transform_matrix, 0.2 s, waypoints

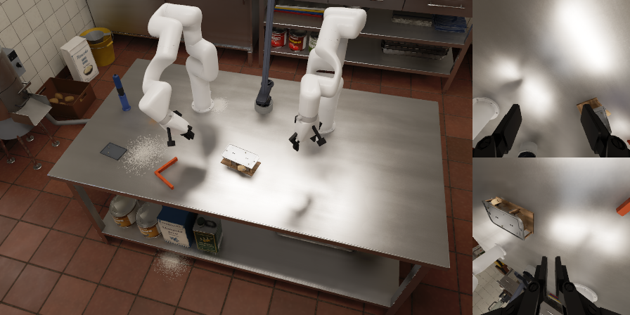R 424 -254 913, -26 47 -84, -5 -88 -47, 11. L 400 271 971, 0 0 -100, 77 -64 0, 84. Camera 1519 353 2156, -62 -22 -76, -28 96 -4
right matrix: 0.963 -0.054 -0.264 0.424 0.080 -0.879 0.470 -0.254 -0.257 -0.473 -0.843 0.913; gripper: 0.011
left matrix: 0.644 0.765 0.002 0.400 0.765 -0.644 0.002 0.271 0.003 0.000 -1.000 0.971; gripper: 0.084

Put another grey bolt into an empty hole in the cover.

right matrix: 0.923 -0.299 -0.243 0.428 -0.188 -0.900 0.394 -0.295 -0.337 -0.318 -0.887 0.914
